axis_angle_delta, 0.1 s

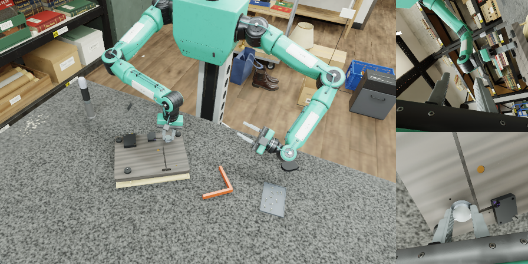R 565 40 841, 3 -9 -100, 45 -89 9, 29. L 478 351 952, 1 -97 25, 62 -19 -76, 42. Base. Camera 1358 484 1751, -67 -26 -69, -41 91 6

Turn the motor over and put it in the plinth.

right position: 0.0 0.0 -0.1; rotation: 0.90 0.44 0.00 3.2; gripper: 1.9
left position: 0.0 0.0 0.0; rotation: 0.44 0.81 -0.39 0.1
base: 0.0 0.0 0.0
